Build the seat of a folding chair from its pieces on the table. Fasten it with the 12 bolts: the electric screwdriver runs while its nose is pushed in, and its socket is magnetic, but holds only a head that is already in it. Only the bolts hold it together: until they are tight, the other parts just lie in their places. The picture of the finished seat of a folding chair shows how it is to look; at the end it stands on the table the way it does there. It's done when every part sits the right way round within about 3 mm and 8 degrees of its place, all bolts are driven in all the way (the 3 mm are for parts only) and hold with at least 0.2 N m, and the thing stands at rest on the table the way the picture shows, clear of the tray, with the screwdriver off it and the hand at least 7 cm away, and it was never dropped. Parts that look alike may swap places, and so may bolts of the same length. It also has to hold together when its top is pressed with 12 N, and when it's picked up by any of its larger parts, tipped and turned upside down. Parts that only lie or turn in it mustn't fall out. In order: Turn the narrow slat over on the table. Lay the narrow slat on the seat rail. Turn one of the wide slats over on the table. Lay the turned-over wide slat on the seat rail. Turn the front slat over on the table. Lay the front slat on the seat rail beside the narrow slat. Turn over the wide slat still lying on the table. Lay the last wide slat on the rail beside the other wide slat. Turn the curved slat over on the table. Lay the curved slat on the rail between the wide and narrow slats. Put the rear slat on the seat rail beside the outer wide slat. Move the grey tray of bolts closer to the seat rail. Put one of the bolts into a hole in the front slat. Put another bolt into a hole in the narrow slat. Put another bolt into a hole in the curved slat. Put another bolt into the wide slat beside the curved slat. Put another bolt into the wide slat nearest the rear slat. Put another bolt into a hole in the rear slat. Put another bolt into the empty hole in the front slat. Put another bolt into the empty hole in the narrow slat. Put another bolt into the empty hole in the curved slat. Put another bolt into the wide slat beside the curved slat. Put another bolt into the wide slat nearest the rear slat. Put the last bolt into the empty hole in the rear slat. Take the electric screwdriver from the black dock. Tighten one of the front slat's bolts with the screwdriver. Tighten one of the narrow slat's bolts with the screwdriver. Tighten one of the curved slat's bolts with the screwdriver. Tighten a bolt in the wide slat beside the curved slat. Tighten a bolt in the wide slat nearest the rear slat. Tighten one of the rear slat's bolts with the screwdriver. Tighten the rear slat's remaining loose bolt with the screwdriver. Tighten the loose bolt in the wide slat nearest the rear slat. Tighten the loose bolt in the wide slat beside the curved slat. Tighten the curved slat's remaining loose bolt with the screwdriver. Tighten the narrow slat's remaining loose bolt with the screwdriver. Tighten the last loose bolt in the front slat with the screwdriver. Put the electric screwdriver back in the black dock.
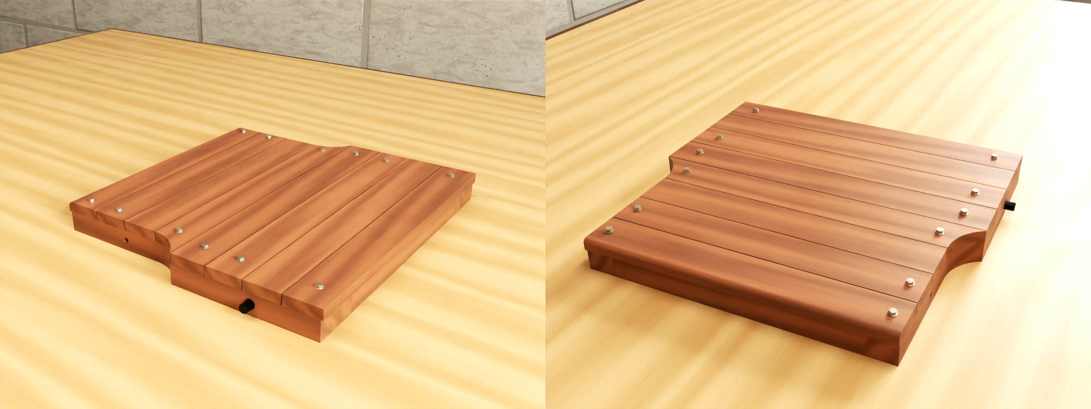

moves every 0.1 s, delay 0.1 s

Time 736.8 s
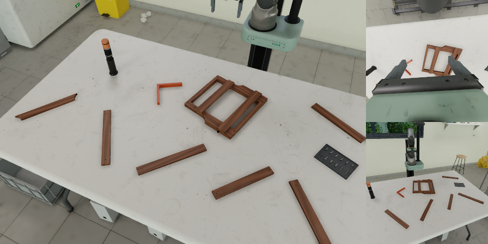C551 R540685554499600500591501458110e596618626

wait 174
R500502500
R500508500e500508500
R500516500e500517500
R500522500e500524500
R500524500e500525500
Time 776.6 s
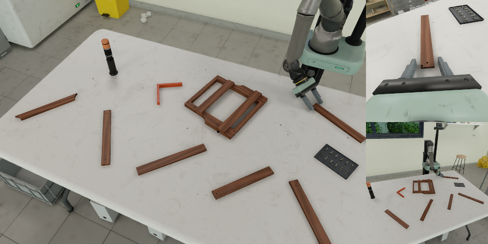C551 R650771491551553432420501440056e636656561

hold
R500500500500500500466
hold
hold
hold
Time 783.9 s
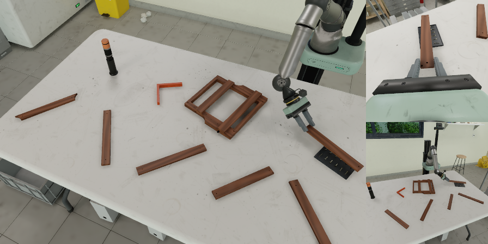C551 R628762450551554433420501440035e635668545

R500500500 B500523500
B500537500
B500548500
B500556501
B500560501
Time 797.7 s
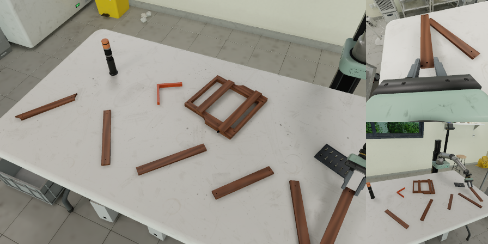C551 R642758373452556433419500558035e698699495

R492469542513488492500
R492470542513488492500
R492469542513487493500
R491469542513487494500
R490470542514487494500
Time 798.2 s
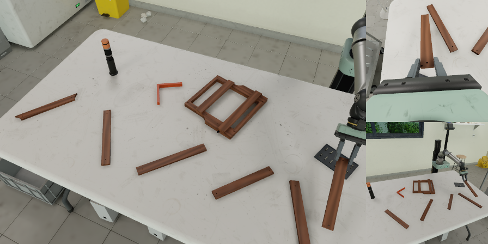C551 R637739397476578442407500537035e679683516

R489471543514487495500
R489473543514488496500
R489474543515488497500
R489474543515488497500
R488475544515488498500
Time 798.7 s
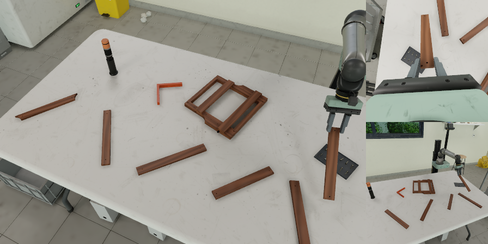C551 R632725418493591459401500516035e673680524

R488476544515488499500
R489478543515488499500
R489480544516488500500
R489482545516488501500
R489483546515488502500
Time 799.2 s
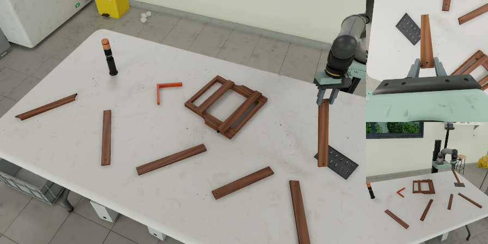C551 R625711444501599488400500491035e675682520

R488485546515488502500
R487487545515488503500
R487491544515488504500
R485493547515488505500
R486496545514488505500
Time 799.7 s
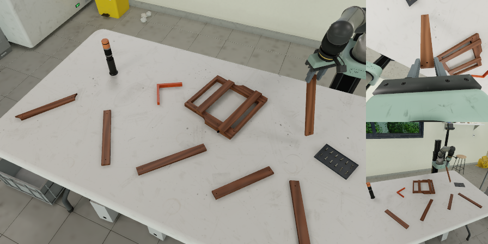C551 R617704469495599516405500468035e675678524

R486498544513488505500
R485498545513488506500
R485500543513488507500
R485501542513489507500
R485501541512489508500
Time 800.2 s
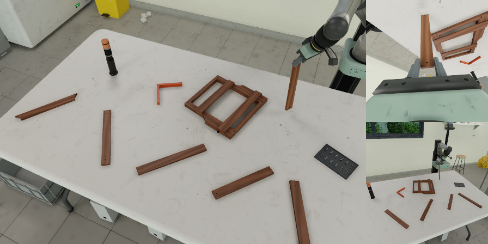C551 R609703491479591535414500449035e674664544

R485504540512488508500
R486507542511488509500
R485511542511488509500
R485513542511488510500
R494513527508490508500
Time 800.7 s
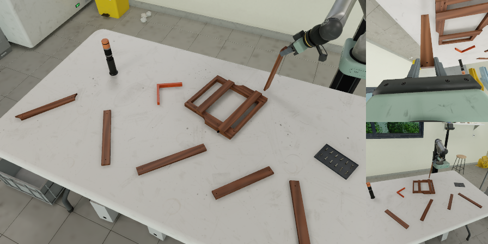C551 R600707516453575547430500429035e680652560

R510511504504494504500
R522509486
R527509478499500498500
R529509476497500496500
R530510475496500495500
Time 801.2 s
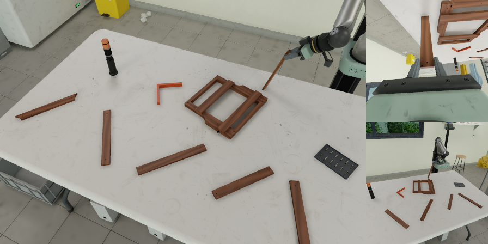C551 R606712516445570547435500424035e685647562

R529511475495500494500
R528513475495500494500
R527516475496500495500
R527517476496500495500
R527520477496500495500
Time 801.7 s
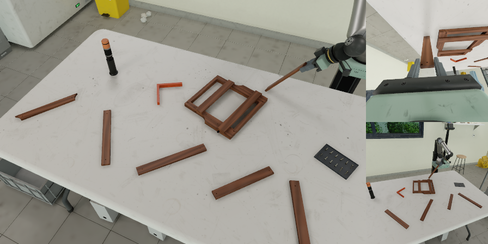C551 R624720501452578541436501423036e686648557

R526521479496500495500
R524524480496500495500
R523527481495500495500
R521529483495500495500
R519530484496500495500
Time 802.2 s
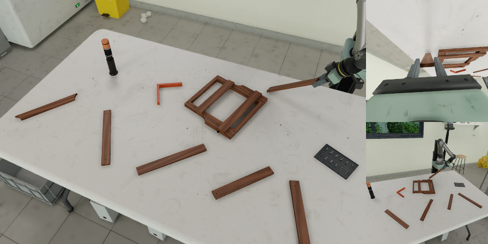C551 R637733490459584535436500423036e684651551

R517532486496500495500
R514534487496500495500
R511534489496500496500e486516491
R509535491497500496500
R508531494497500496500
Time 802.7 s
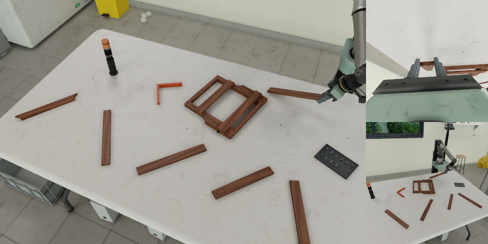C551 R645751483466589530436501423036e679658546

R506524496497500497500
R504519498497500497500
R503519498497500497500
R502518498498500497500
R502518498
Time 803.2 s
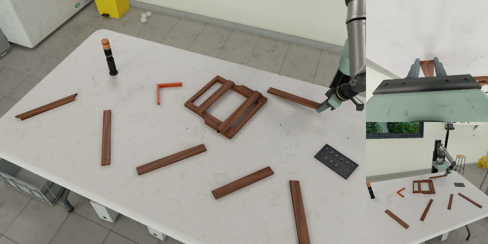C551 R648764481470592526436501423036e674663543

R502517498498500498500
R502515498
R501509499
R500504499
hold
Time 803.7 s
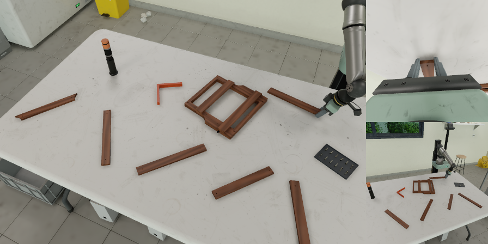C551 R649771480472593525436501423035e672667541

hold
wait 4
R500500500501500501519
hold
hold
hold
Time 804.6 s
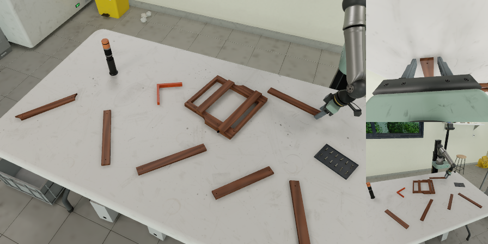C551 R649771480471592526436501423054e672667541

hold
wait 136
R500499500
R500493500
R499487501499500499500
R494486505497500497500
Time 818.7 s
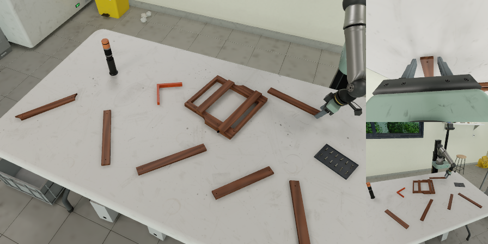C551 R649769480471592525436501423054e672667541

R488488510495500494505
R480490517491499490500
R474490522489499487496e482501548
R472491525488500485500
R474493522489500486500
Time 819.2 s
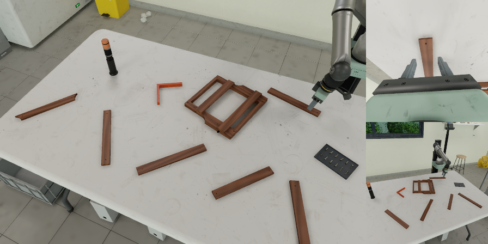C551 R639763488488599511436501423056e668664557

R483500516492500491500
R491507508496500495500
R498507503
hold
hold
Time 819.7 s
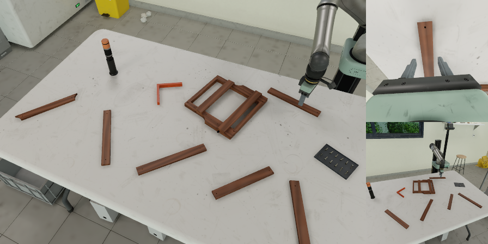C551 R633764494501600501437501423056e662669571

hold
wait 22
R499501500
R498507500
R497514501499501500500
R498517501
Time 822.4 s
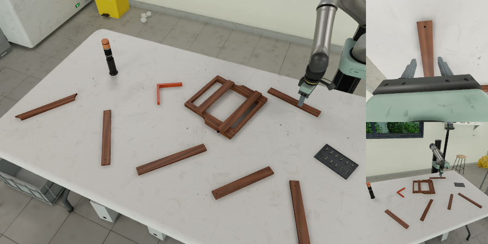C551 R632766494500600501436501423056e661669571

R499516501
R499510500
hold
R500500500
R500500500500500500466
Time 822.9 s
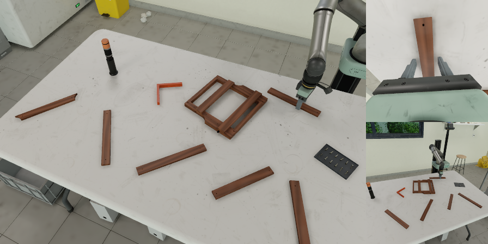C551 R632771495500600501436501423056e659672570

hold
hold
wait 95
R500499500
R500492500
R500484501
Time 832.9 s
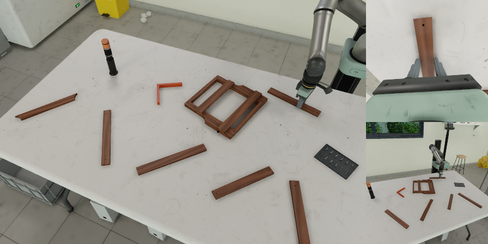C551 R632771495501600501436501423035e659672570

R497483501500496500500
R494486500500492500500
R490489499500488500500
R486490499501485500500
R485492499501484500500
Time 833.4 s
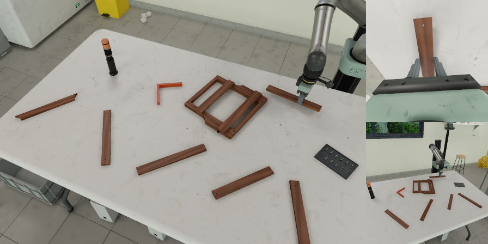C551 R629764495500600500445501416035e660671572

R486492498500483500500
R486491499500483500500
R485492499500483500500
R485492499500483500500
R486492499500483500500
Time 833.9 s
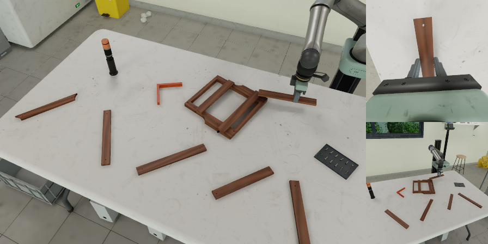C551 R622759494501600501471501404035e657675572

R486492499500483500500
R486492499500484501500
R489493500500488501500
R493496500500492500500
R497498499
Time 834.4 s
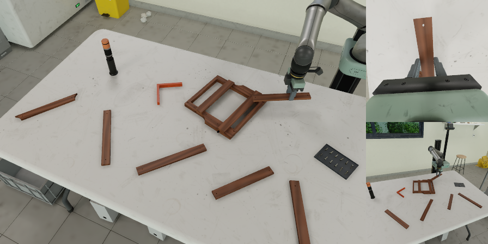C551 R614755493500600501502501400035e655679572

R499499499
hold
hold
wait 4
B500496500
B500486500
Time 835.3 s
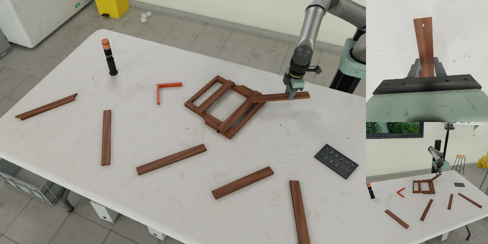C551 R613754493500600501507501400035e655679571

B500474500
B500462500
B500452500
B500445500
B500440500
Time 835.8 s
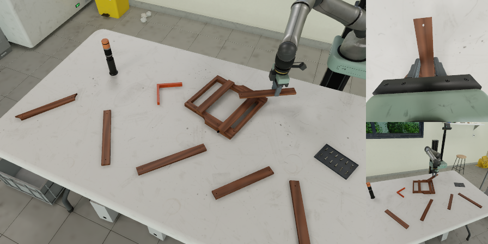C551 R595754501500600501507501400035e640679578

B500437500
B500436500
B500439500
B500444500
B500451500
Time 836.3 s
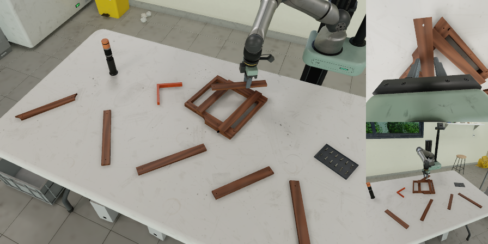C551 R564754515500600501507501400035e609680592

B500461500
B500471500
B500483500
hold
hold
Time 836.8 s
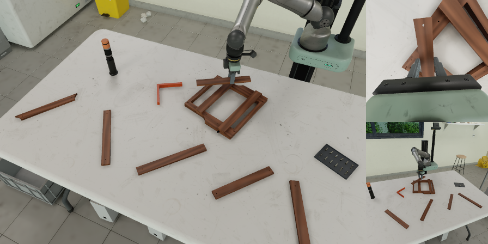C551 R549754522501600501507501400035e591680600

hold
hold
hold
hold
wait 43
R500495500
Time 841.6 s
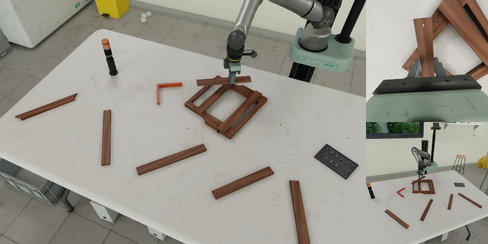C551 R549754522500600501507501400035e591679600

R500487500
R498484500500498500500
R496488499500494500500
R494493497500489500500
R494497497500485500500
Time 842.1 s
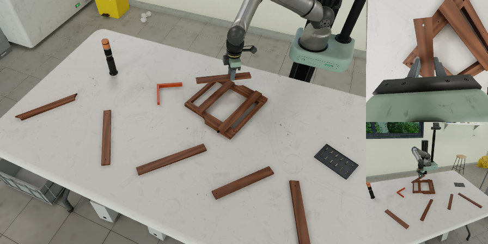C551 R548749522500600501511501401035e592678600

R493500496500484500500
R493500496500484500500
R494500497500486500500
R496500498500490501500
R497500499500494501500
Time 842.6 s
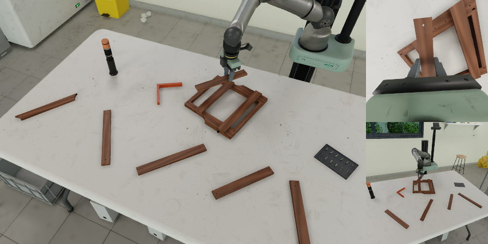C551 R545748519500600501541501409035e590682598

hold
R500500500
hold
hold
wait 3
B500496500
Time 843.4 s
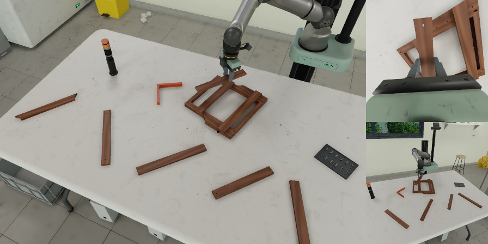C551 R544748519500600501544501410035e590682597

B500485500
B500473500
B500471500
B500481500
hold
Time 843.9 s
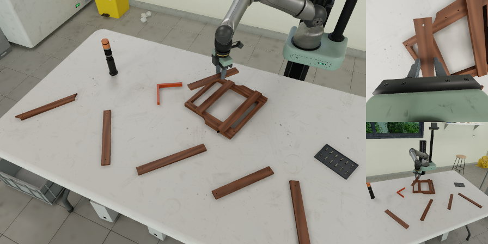C551 R536748523500600501544501410035e582682601

hold
hold
hold
hold
hold
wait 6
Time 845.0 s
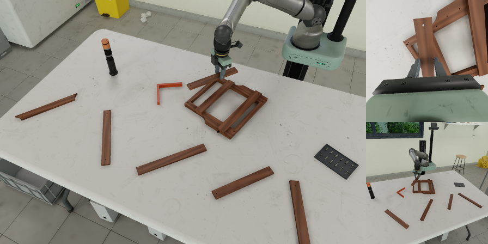C551 R535748524500600501544501410035e580682602

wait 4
R499502499500497500500
R497507498500492500500
R494513497500488500500
R493516496500485500500
R493517496500483500500
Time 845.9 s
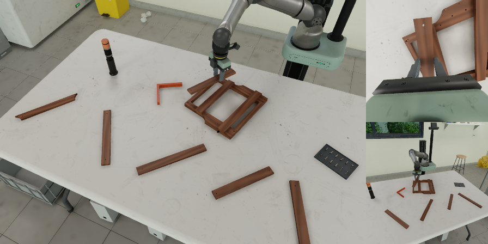C551 R533751523500600501553501415035e579685601

R493518496500482500500
R493518497500486501500
R495517498500492501500
R498512500500496500500
R499505500
